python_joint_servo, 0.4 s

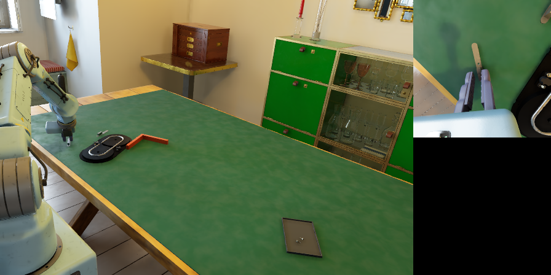R joints -68 61 -24 80 48 29 125, 449 571 30, 20 37 -91, 87 -50 -1, 14. Torso joints 493. Base. Camera -91 -642 640, 69 59 -42, 68 -73 8
arm.servo_j([-1.192, 1.069, -0.411, 1.389, 0.845, 0.502, 2.185])
arm.gripper.move(0.014)
torso.move(0.493)
base.move(0.000, 0.000, 0.000)

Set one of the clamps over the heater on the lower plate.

arm.servo_j([-1.188, 1.084, -0.404, 1.384, 0.855, 0.492, 2.183])
